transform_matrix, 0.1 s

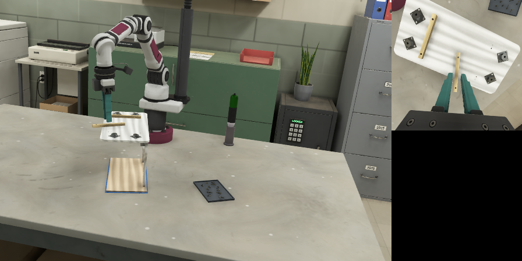R 465 -40 223, -5 7 -100, 80 60 0, 20. Camera 1778 473 669, -94 -15 -32, -19 98 9
matrix: -0.602 0.797 -0.054 0.465 0.794 0.604 0.065 -0.040 0.085 -0.004 -0.996 0.223; gripper: 0.020

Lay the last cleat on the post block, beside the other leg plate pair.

matrix: -0.605 0.794 -0.055 0.465 0.791 0.608 0.065 -0.039 0.085 -0.004 -0.996 0.213
